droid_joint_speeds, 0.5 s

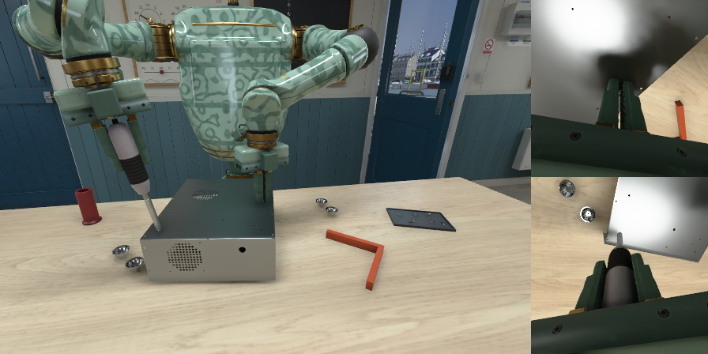R joints 90 34 -88 74 -117 103 -12, 555 -200 249, -7 15 -99, -33 93 16, 30. L joints 88 12 -111 84 108 -79 115, 461 31 120, 0 0 -100, -32 95 0, 5. Torso joints 370. Base. Camera 981 -33 364, -93 13 -35, 14 99 -1

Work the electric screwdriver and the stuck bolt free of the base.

[0.00, 0.01, 0.00, 0.01, 0.00, -0.01, 0.00, 1.00, 0.00, 0.00, 0.00, 0.00, 0.00, 0.00, 0.00, 0.97, 0.000, 0.000, 0.000, 0.000]
